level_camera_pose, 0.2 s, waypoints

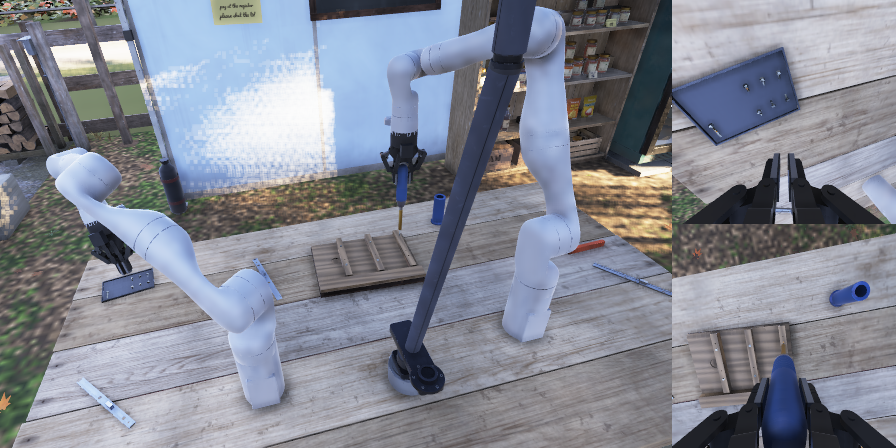R 169 575 1091, 1 100 0, 100 -1 6, 32. L -648 732 914, 28 91 -30, 96 -27 9, 8. Camera 1596, -3 56 83, 100 5 0
R542644523501600500600499506032 L338683479528591470596473509008

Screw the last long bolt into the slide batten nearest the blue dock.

R542645522501600500600499506022 L326686477519593468596489525009
